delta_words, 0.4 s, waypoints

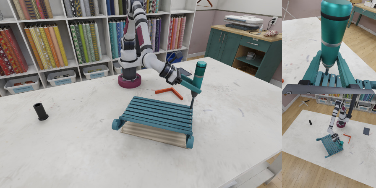R 245 344 556, 88 46 -13, -15 0 -99, 38. Camera 564, 0 56 83, 100 0 0

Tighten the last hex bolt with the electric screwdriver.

R down 1 tipaway 0 close 38
